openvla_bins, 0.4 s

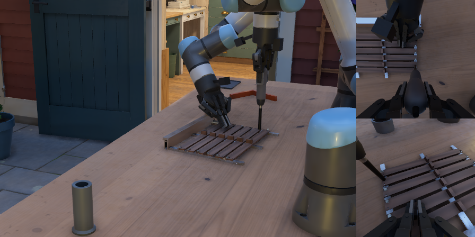R 144 5 1599, 39 88 -26, -79 17 -59, 6. L 260 -133 1551, -2 96 29, 49 -24 83, 34. Camera 513, 1 -96 -29

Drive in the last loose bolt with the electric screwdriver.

128 128 128 128 128 128 24 128 120 125 128 128 128 72
